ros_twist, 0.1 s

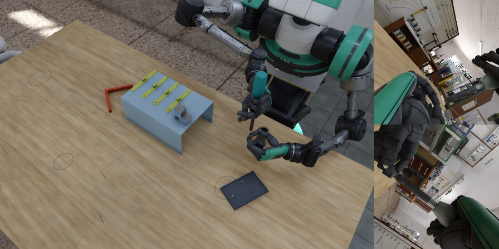R 603 48 337, 98 -16 -7, 15 99 -6, 0, tips 15 52 120, 23 44 123, 5 36 118, -10 39 72, -22 37 69. L 545 61 208, -11 -97 22, -99 11 0, 0, tips 18 -39 106, 20 -52 108, 7 -44 67, -10 -41 60, -21 -41 54. Base. Camera 1146 260 1013, -50 -38 -78, -60 80 -1

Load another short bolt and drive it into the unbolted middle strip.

right_twist: {linear: {x: -0.047, y: -0.053, z: -0.009}, angular: {x: 0.53, y: -0.38, z: 0.11}}
right_gripper: {position: 0.000}
right_thumb: {thumb_x: 0.000, thumb_y: 0.000, thumb_z: 0.000}
right_index: {index_x: 0.000, index_y: 0.000, index_z: 0.000}
right_middle: {middle_x: 0.000, middle_y: 0.000, middle_z: 0.000}
right_ring: {ring_x: 0.000, ring_y: 0.000, ring_z: 0.000}
right_little: {little_x: 0.000, little_y: 0.000, little_z: 0.000}
left_twist: {linear: {x: 0.000, y: 0.000, z: 0.000}, angular: {x: 0.00, y: 0.00, z: 0.00}}
left_gripper: {position: 0.000}
left_thumb: {thumb_x: 0.000, thumb_y: 0.000, thumb_z: 0.000}
left_index: {index_x: 0.000, index_y: 0.000, index_z: 0.000}
left_middle: {middle_x: 0.000, middle_y: 0.000, middle_z: 0.000}
left_ring: {ring_x: 0.000, ring_y: 0.000, ring_z: 0.000}
left_little: {little_x: 0.000, little_y: 0.000, little_z: 0.000}
cmd_vel: {linear: {x: 0.000, y: 0.000}, angular: {z: 0.00}}
